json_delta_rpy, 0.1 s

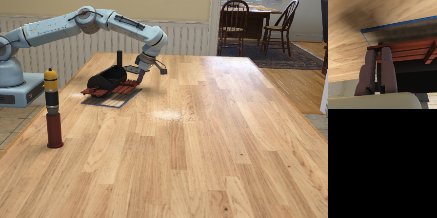R 684 -78 56, -33 11 -94, -22 -97 -4, 10. Base. Camera 844 -1648 488, -3 94 -34, 100 4 3

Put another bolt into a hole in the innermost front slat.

{"arm": {"position": {"x": 0.0, "y": 0.0, "z": 3.0}}}
